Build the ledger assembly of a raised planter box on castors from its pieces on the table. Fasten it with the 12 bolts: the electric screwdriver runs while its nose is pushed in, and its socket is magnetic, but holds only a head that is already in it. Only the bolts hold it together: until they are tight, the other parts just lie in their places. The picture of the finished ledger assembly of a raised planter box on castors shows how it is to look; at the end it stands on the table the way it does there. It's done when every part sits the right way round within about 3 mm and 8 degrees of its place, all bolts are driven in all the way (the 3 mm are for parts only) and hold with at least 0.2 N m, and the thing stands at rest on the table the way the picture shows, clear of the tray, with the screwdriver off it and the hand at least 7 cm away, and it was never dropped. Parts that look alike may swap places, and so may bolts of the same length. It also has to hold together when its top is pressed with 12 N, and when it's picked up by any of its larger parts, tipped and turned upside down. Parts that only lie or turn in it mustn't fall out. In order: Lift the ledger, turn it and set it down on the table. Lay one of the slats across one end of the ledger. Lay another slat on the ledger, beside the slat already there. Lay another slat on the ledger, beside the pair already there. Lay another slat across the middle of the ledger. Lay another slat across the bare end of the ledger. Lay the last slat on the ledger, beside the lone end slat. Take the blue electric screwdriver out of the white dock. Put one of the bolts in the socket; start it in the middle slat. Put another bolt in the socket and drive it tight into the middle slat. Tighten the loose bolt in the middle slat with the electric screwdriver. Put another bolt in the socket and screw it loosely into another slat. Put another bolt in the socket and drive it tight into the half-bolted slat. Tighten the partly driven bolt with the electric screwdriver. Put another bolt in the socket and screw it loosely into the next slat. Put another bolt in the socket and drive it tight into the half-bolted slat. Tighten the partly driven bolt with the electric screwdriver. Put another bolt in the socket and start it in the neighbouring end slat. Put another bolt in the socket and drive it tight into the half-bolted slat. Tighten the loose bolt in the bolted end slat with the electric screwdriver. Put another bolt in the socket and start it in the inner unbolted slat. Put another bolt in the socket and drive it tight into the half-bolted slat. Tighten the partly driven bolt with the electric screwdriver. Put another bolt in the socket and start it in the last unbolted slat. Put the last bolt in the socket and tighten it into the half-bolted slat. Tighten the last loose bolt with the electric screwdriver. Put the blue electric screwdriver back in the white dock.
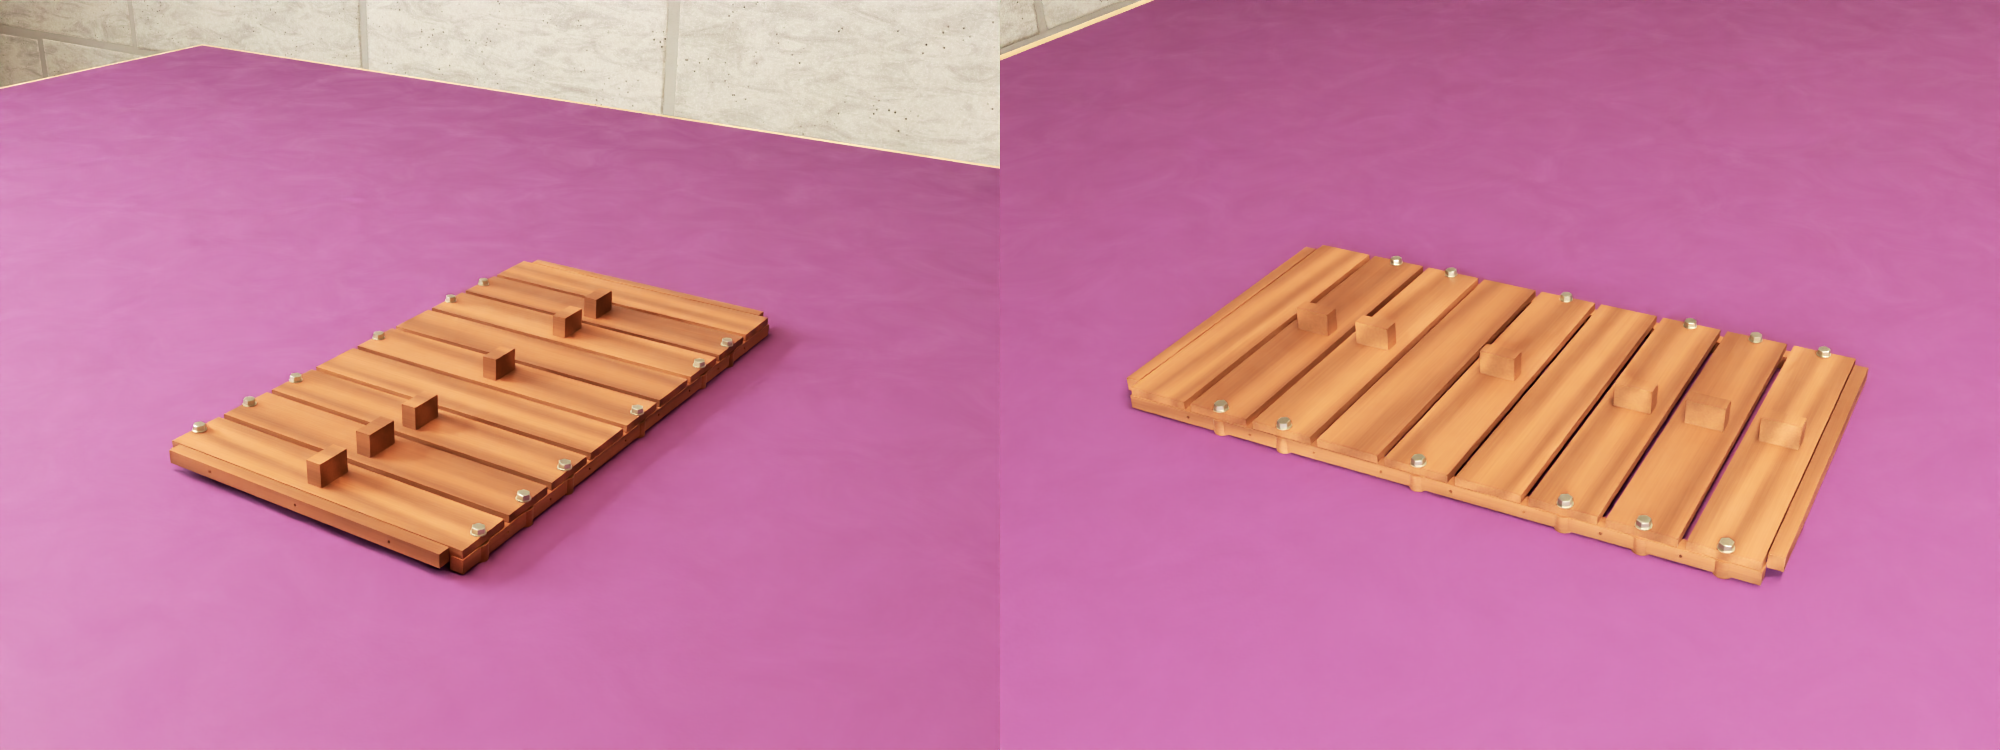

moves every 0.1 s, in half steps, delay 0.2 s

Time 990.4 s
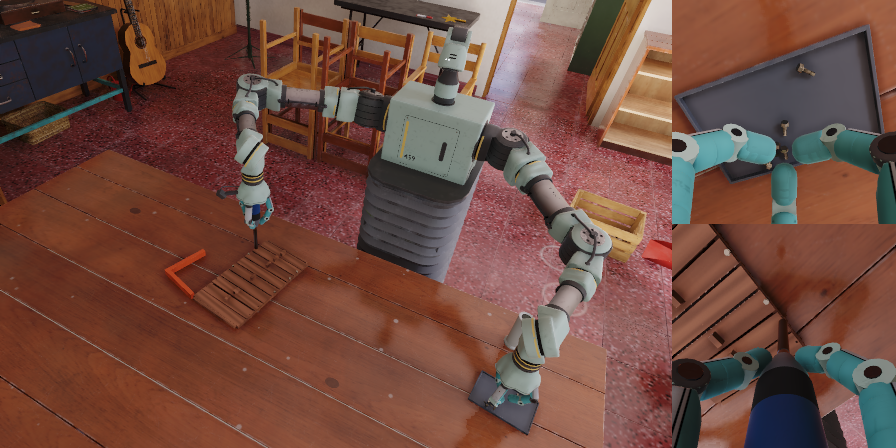C540 R458719511499600501521499598021t500482646i517508646m483508646e451648580 L620743388500600500591500458014t500515632i513492633m488493632e662669443

Rt499518490
Rt499518490
Rt499518490
Rt499518490
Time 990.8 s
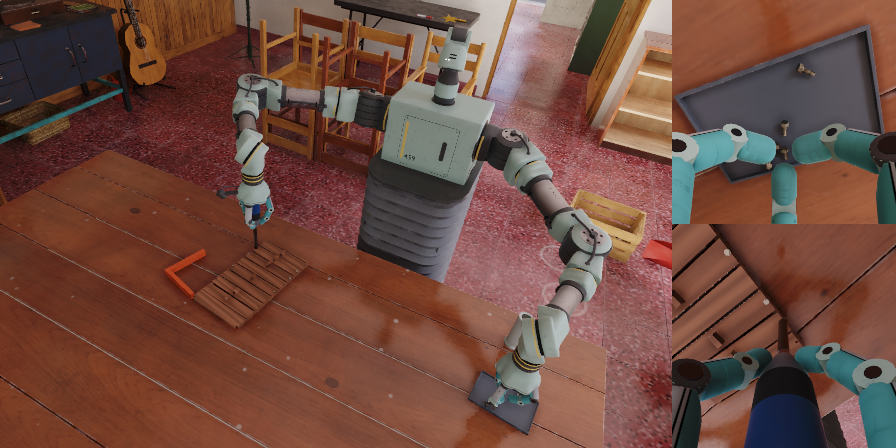C540 R458719511499600501521499598021t500482646i517508646m483508646e451648580 L620743388500600500591500458014t500515632i513492633m488493632e662669443

Rt499518490m525481480
Rt499518491
Rt499518491
Rt499518490i471493482
